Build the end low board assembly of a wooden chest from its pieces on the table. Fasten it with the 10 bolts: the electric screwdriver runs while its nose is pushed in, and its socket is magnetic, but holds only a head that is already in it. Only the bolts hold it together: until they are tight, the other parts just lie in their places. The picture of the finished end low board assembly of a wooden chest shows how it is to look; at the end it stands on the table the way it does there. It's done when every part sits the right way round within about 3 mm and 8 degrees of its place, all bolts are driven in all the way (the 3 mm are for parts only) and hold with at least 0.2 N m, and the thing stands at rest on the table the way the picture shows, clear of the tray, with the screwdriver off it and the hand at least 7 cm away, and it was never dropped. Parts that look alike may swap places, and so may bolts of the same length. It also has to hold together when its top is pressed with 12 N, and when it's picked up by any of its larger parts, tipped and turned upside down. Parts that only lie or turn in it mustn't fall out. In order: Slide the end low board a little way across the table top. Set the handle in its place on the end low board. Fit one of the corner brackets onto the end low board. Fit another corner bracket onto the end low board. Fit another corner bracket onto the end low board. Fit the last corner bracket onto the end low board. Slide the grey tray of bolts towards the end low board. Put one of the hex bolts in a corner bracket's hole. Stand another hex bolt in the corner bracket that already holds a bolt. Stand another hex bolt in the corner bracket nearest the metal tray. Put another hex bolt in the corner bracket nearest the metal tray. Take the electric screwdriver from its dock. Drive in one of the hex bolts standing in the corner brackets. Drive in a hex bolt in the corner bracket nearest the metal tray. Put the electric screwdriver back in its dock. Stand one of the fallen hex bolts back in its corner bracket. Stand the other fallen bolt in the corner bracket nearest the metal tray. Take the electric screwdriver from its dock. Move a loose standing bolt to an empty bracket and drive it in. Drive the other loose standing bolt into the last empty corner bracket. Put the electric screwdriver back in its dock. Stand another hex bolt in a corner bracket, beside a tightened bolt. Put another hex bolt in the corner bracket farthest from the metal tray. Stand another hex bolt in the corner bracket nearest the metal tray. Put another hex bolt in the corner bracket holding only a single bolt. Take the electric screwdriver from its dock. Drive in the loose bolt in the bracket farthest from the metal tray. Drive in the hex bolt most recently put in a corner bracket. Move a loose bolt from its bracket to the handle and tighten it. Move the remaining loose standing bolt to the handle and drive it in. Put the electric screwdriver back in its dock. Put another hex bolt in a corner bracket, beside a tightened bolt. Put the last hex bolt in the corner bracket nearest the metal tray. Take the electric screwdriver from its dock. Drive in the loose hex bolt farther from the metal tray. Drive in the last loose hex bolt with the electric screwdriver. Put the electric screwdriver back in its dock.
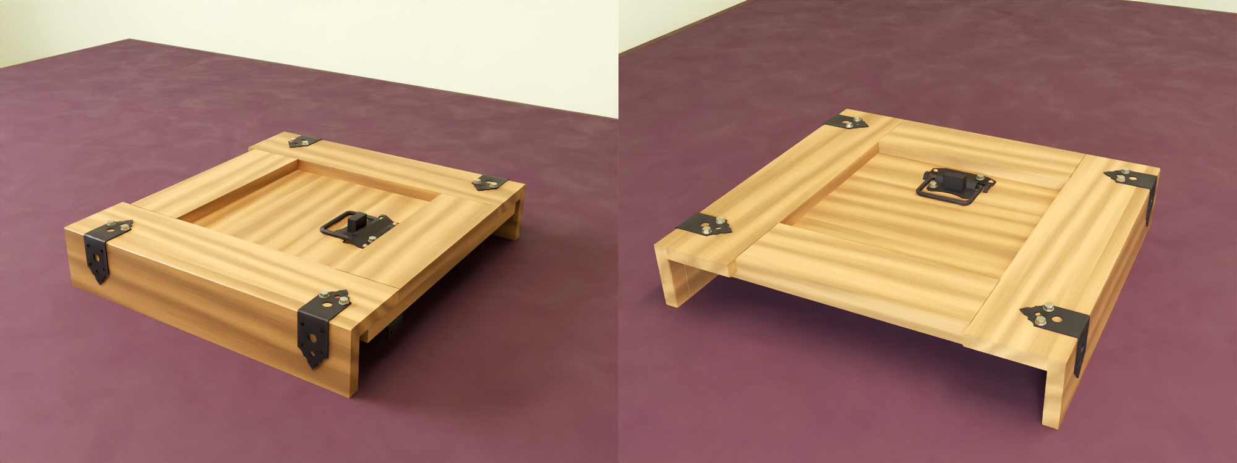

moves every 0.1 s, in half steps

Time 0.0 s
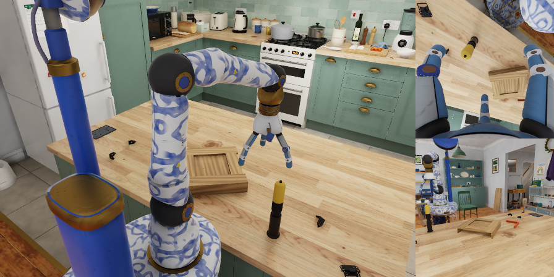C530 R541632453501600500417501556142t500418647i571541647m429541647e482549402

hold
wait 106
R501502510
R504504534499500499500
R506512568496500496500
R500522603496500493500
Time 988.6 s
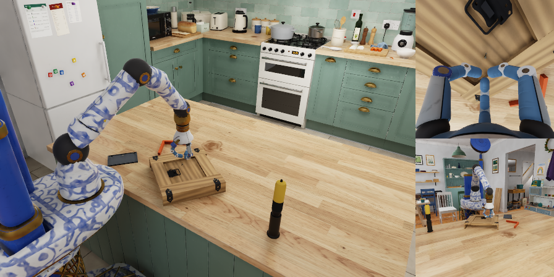C530 R470701557501600500443501582013t500485632i513507632m487507633e440579505

R506498497500546500500
R506500497500540500500
R504500499500534500500
R506500497500526500500
R504498499500520500500
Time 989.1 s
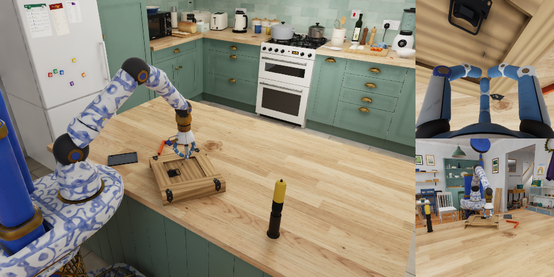C530 R473701558501600500475501597013t500485632i513507632m487507633e438579507

R501500499500512500500
hold
hold
hold
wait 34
R499500499500490500500
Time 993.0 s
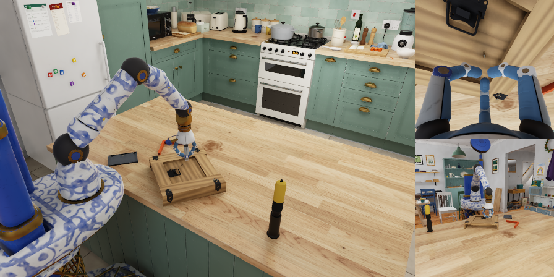C530 R473701557501600499481501598013t500485632i513507632m487507633e438579507

R499500499500480500500
R497500497500468500500
R496502496500458500500
R495502494500448500500
R495504494500440500500
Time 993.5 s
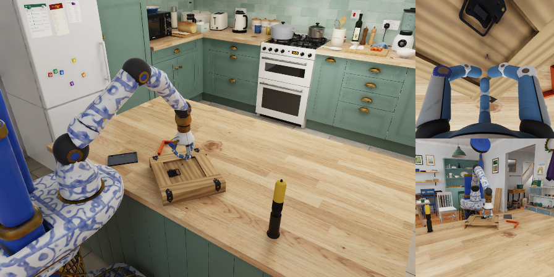C530 R471701556501600500450501587013t500485632i513507632m487507633e440579504

R493504495500436500500
R492504497499434501500t500499500i501501500m499500500
R494504497500438500500
R496504496501446501500
R496504496507458502500
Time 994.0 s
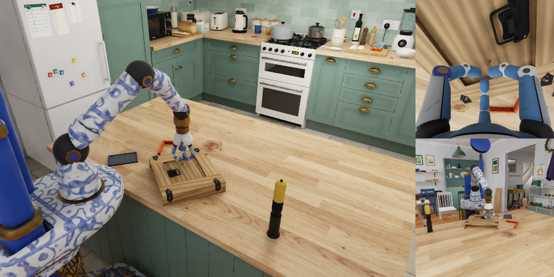C530 R468702553501600500411500546015t500485632i513508632m487507633e444580500

R495504494515468502500
R496506493524476505500
R496508493529482508500
R496510493531486507500
R497508494530486505500
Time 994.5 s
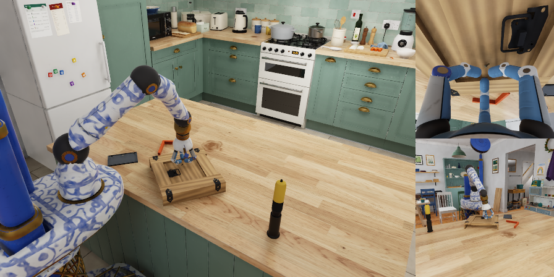C530 R467704552495598521403490523015t500484632i514508632m486507633e450581487

R497506497524490505500
R499506499517494506500
R499508499508496503500
R500510500
R500508500
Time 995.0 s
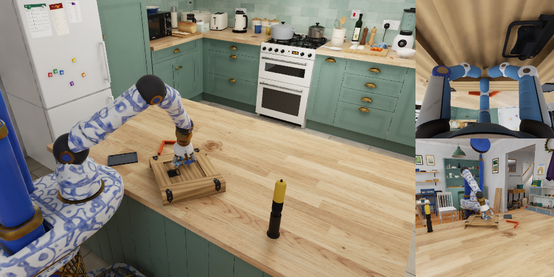C530 R466705552490594532402485515015t500484632i514508632m486507633e456585478

hold
hold
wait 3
R501502499
R501504499
R501504499
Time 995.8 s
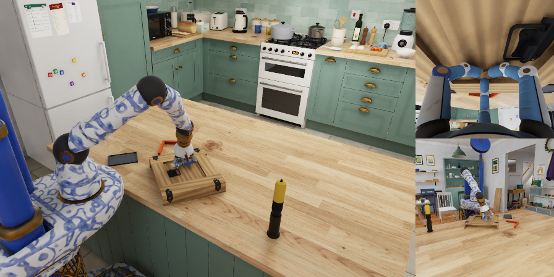C530 R466707552490594532402485516015t500484632i514508632m486507633e456586478

R500504500
R500506500
R500506500
R500504500
R500498500t500500501i500500501
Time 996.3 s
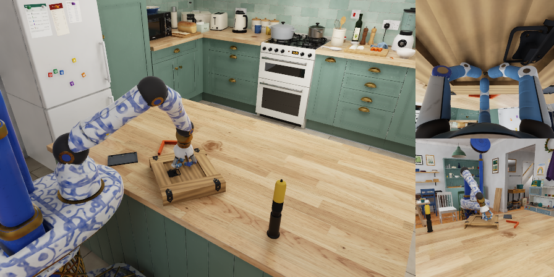C530 R466708552490594532402485516015t500485632i513508632m486507633e457587479

hold
hold
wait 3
Ri500499500m501500500
R500502500t500505500i496497500m505498500
R497506500
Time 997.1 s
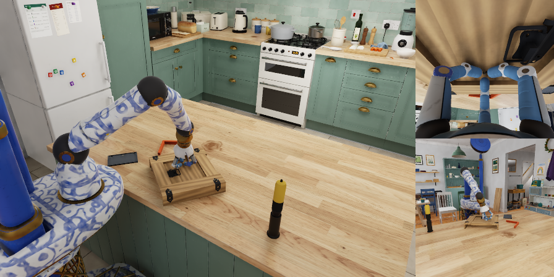C530 R466707552490594532402485516010t500487632i511507632m489507633e456587479

Ri496497500m504497500
Rt500504501i496498501m504497500
R501504501t500501501i499499501m502499500
Rt500501499i499499499m503498497
Rt500502497i496497496m506496494
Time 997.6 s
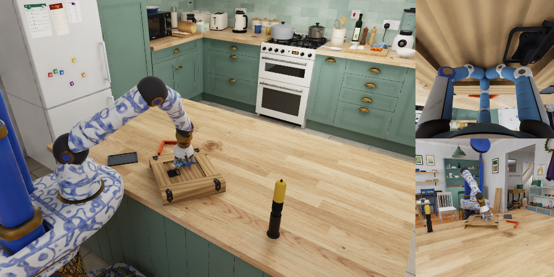C530 R466708552490594532402485516004t500491632i508506633m490506634e456587479

hold
R499502501m506497495
R499496501t500502499i497497498
R500488503
R500480503
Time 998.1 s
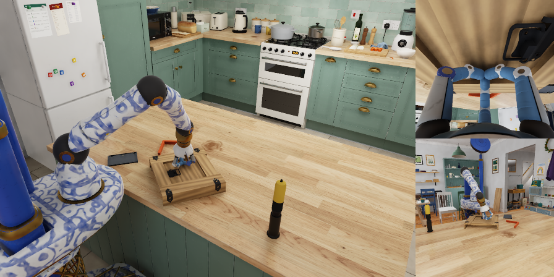C530 R466707552490594532402485516001t500491631i507504631m493504631e456586479

R498480504496500498500t500502499i497499498m503498498
R497488508485498495500
R500502500500500500500
hold
hold
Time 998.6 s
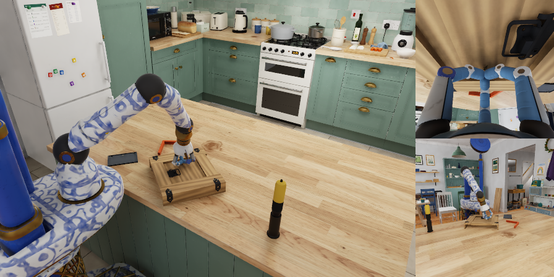C530 R466705552491595531402485516000t500491631i508503631m493504631e455585479

hold
hold
Ri496499498
hold
Rt500501500i498500499m502499499
Rt500497500i501502500m498501500
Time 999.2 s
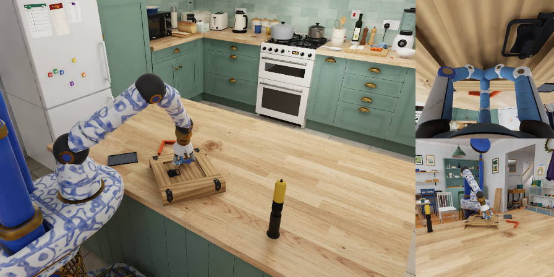C530 R466705552491595531402485516000t500491631i507503631m493504631e455585479

Rt500494501i505504501m495503501
Ri506504502m494503502
hold
Rt500498501i502501501
hold
R500498500
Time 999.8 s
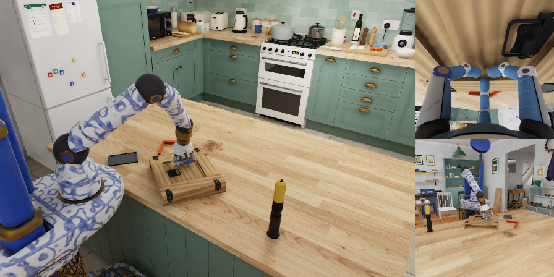C530 R466705552491595531402485516013t500485633i513507633m488507633e455585479

R500494500
R500488500
R500484503
R500482506496500498500
R497486511486500497500
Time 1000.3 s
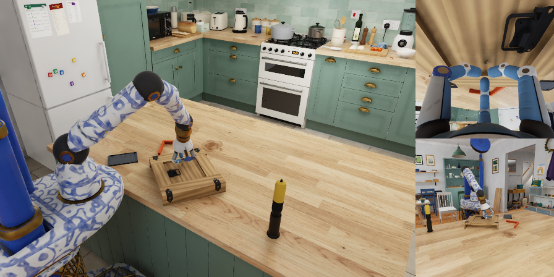C530 R466701553491595529402486516014t500485633i513507633m487507633e453583479

R494492517478500494500
R492494521472500490500
R492492524468500489500
R493494522472500490500
R494498517476500492500
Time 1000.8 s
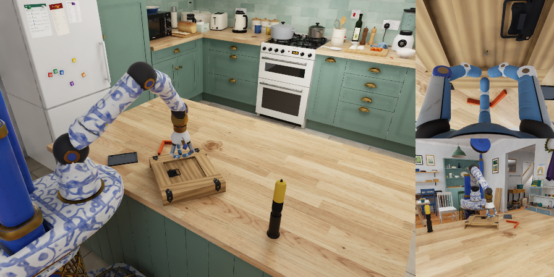C530 R465701557499600505402498518014t500485633i513507633m487507633e445580497

R497498508485500495500
hold
hold
hold
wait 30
R500500500500504500500
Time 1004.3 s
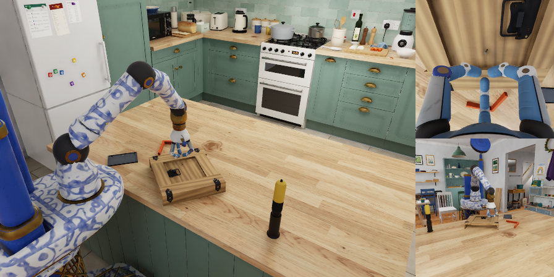C530 R464700557500600500402500518014t500485633i513507633m487507633e444581501

R501500499500512500500
R504500499500522500500
R504498499500532500500
R506500497499540499500
R507500496499546499500
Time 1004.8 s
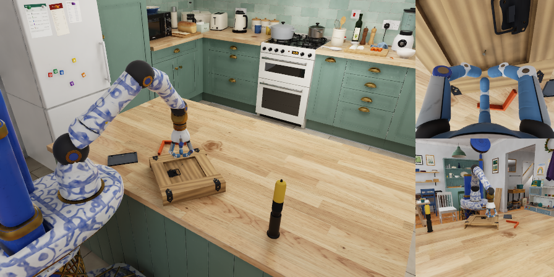C530 R465701558501600500409501540014t500485633i513507633m487507633e442580503

R510500496500552500500
R512500495500558500500
R512500495500560500500
R512500495500560500500
R510500496500556500500
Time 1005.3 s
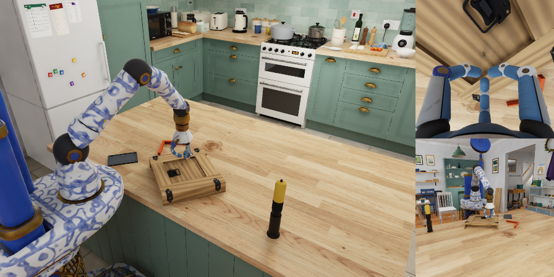C530 R469701558501600500437501578014t500485633i513507633m487507633e440580505

R509500497499550499500
R507498496499544499500
R507498496500538500500
R507498496500530500500
R503500497500522500500
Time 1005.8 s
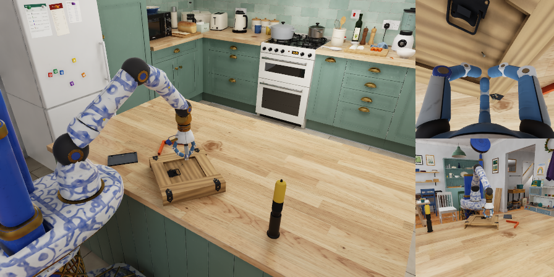C530 R473701558501600499475501597014t500485633i513507633m487507633e438579507

R501500499500516500500
hold
hold
hold
hold
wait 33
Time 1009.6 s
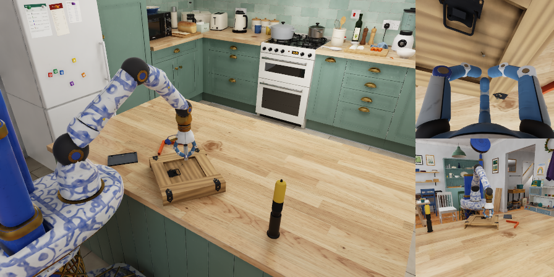C530 R473701558501600499484501599014t500485633i513507633m487507633e438579508

R495506494t500502499i498499499m502499499
R484518485t500504498i496497497m505497497
R479526481t500506496i493496495m508496494
R482524484t500508495i490494493m510494492
R489518488t500499502i502501503m497502503
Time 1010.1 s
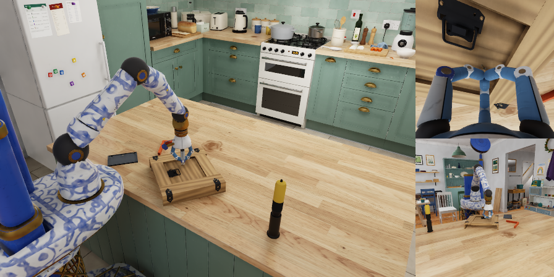C530 R469706555501600499484501599000t500491629i507503628m494503628e438579508

R495514494i504503504m495503504
R497514497t500496503m495503504
R500512500
R500510500
hold
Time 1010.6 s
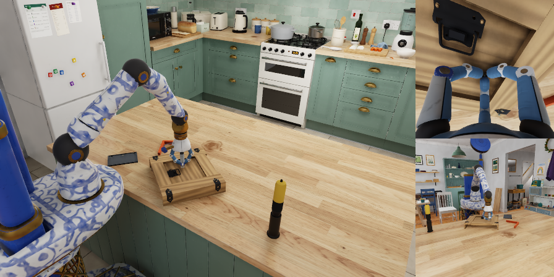C530 R469709554501600499484501599009t500488631i511506632m489506632e438581509

hold
hold
Rt500499502
hold
Rt500503501i496498500m504498500
Rt500504501
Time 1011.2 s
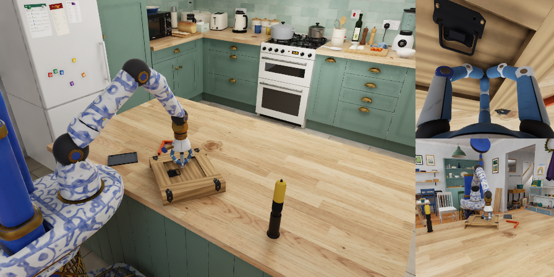C530 R469709554501600499484501599006t500489632i510506633m490506633e438581509

Ri496497500m504498500
Rt500503501i498499500m501500500
Rt500503502i501500500m500500499
Ri500500499
Rt500498501i498499499m502499499
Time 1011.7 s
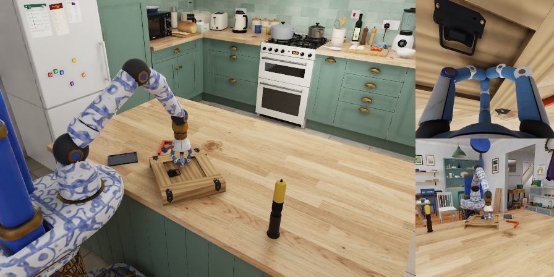C530 R469708554501600499484501599002t500495631i509506633m491506633e438581508

Rt500499500i495497497m505497497
Rt500500499i494496496
Rm506497496
R500500500i494496496m506497496
R500494500
R501488499
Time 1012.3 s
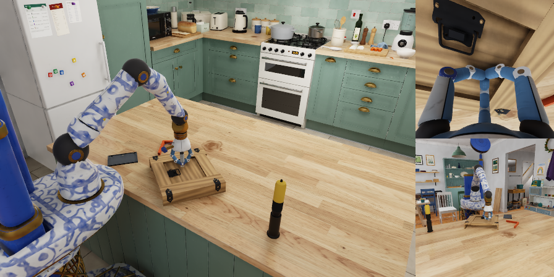C530 R469708554501600499484501599001t500493631i508504633m492504632e438580508

R501484499t500502499
R500484500
Rm505497496
R500498500
hold
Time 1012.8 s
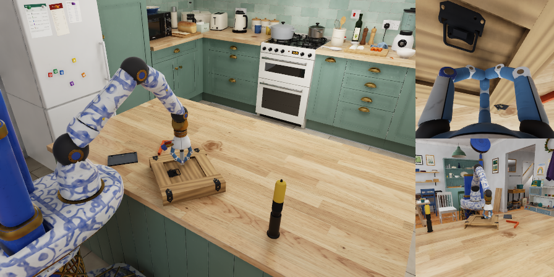C530 R469705554501600499484501599000t500493631i507504632m492504632e437579507

hold
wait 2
R499492501
R493470504
R478460512m505496496
R449472531
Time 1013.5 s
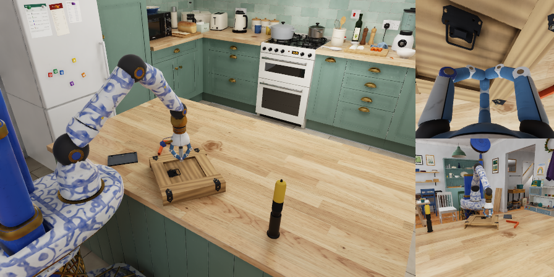C530 R467700555501600499484501599000t500493631i507504632m492504632e435576506

R425490545
R413498551
R413500553
R414502555
R416504553
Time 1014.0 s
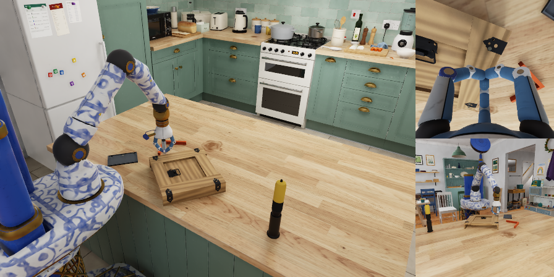C530 R445700569501600499484501599000t500493631i507504632m492504633e424574515

R415500552
R412498552
R412498552
R413500553
R412500552
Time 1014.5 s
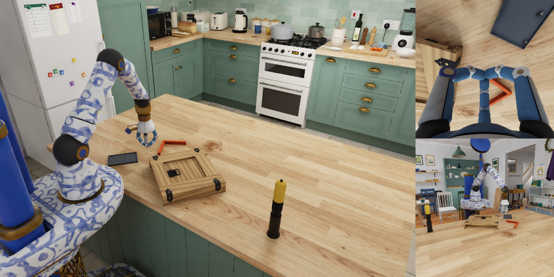C530 R424699581501600499484501599000t500493631i507504632m492504633e412576524

R410500550
R412498549
R416496551
R414498555
R416504553
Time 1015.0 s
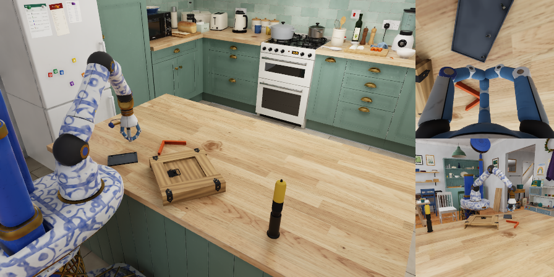C530 R398699597501600499484501599000t500493631i507504632m492504633e400581532

R417514552
R428532543
R452558528
R480570513i496497497
R496566504
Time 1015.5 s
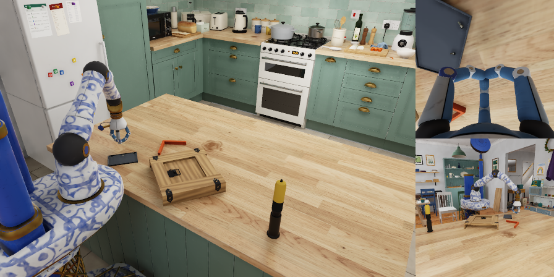C530 R383710606501600498484502599000t500493631i507504632m492504633e392593541

R501550499
R503532500
R503518500
R501514501
R501510501
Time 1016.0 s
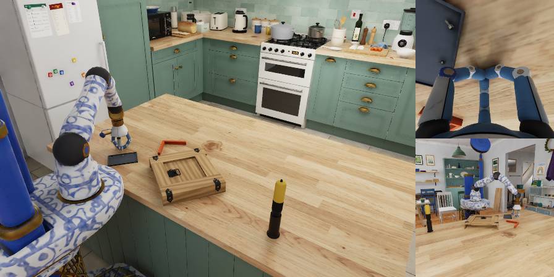C530 R383719607501600499484501599000t500493631i507504632m492504632e392598544

hold
hold
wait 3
Rt500501500i497499498m503498498
Rt500501500i499500500m501500500
Rt500499500i501500500m499500500
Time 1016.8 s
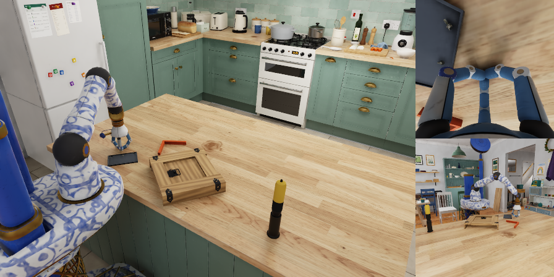C530 R383719607501600499484501599000t500494630i507504632m492504632e392598544

Rt500498500i502501500m498501500
Rt500497500i503501500m497501500
Rt500496501i503502500m497502500
Rt500495501i504502500m496502500
Rt500495501
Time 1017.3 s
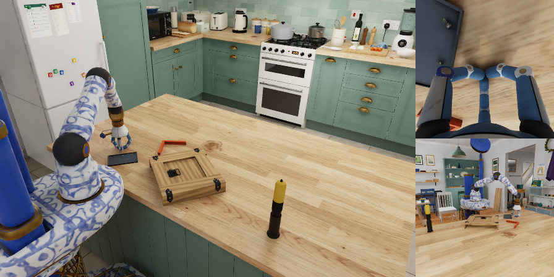C530 R383720607501600499484501599007t500490630i511505632m488505632e392598544

Rt500496501i502501500m498501500
Rt500497501
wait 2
Rt500500501
Rt500501500
hold
Rt500501500
R500498500t500501500
R500486500t500501500
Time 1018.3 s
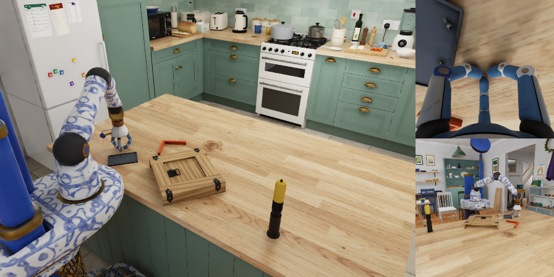C530 R383719607501600499484501599012t500487631i513506632m487506632e392598544

R501476499t500498502i499501500m501501500
R503476500500494500500t500499502i500501500
R504484502500486500500t500498502
R507490502500474500500t500501499i497498498m503499498
R510496502500464500500t500503498i495497497m504498497
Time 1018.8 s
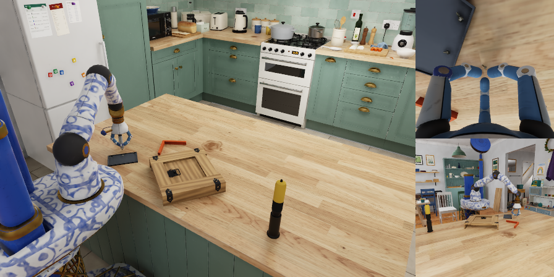C530 R384715607501600499470501595011t500486632i511506632m488507632e393595542

R515498505500454500500t500504498i495497497m505497497
R515498505500450500500t500502499i497499499m502498499
R517498503500454500500t500502499i498499499m503498499
R514500503500460500500t500501500i499500500m501499500
R511502503500466500500t500502500i498499500m502499500
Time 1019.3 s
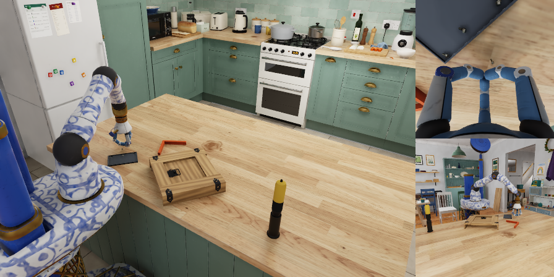C530 R387714607501600500435501576002t500490630i507504630m492504630e399597542

R507504502500474500500i498499499
R506508500500486500500t500502500i497498499m502499499
R503512500500494500500m503499499
R501514501
R500516500t500502500i497498499
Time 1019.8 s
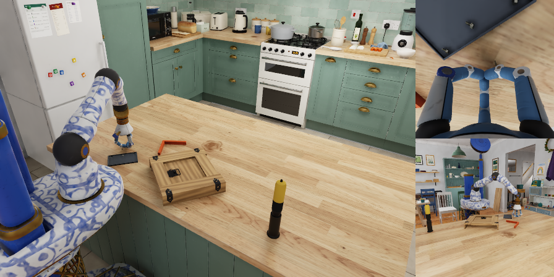C530 R388717607501600500427501569001t500491631i507504631m492503631e401599543

Rt500502499m504499498
Ri496498498
Rt500502499
hold
Rm504499498
hold
Rt500502499
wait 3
Rt500503499
hold
Rm505498498
Ri495497497
R496500498
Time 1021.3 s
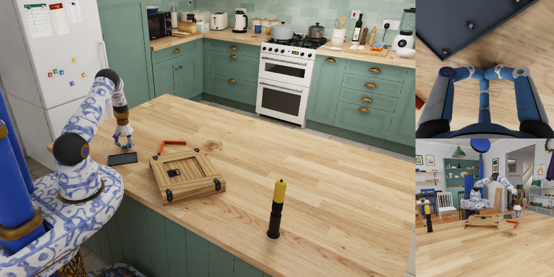C530 R388718607501600500428501569000t500492632i507504632m493503632e401600543

R492498497t500503498m505498497
R490498498
R490500498
R492500497
R490500495
